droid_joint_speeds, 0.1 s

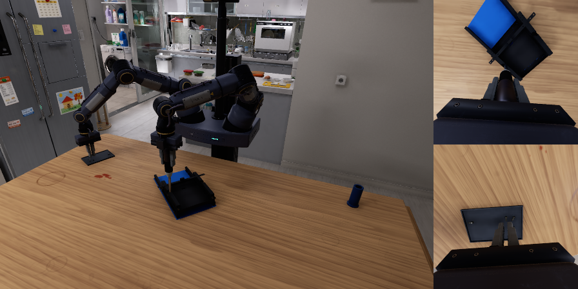R joints 17 60 -48 74 36 48 49, 445 -546 39, 0 1 -100, 93 -38 0, 7. L joints -5 61 32 64 -48 76 43, 578 21 205, 0 0 -100, 1 100 0, 32. Torso joints 552. Base. Camera 1300 501 723, -83 -32 -46, -37 93 3

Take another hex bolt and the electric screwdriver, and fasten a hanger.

[0.00, 0.00, 0.00, 0.00, 0.00, 0.00, 0.00, 0.92, -0.01, 0.00, 0.00, -0.04, 0.01, 0.03, -0.02, 0.80, 0.001, 0.000, 0.000, 0.00]
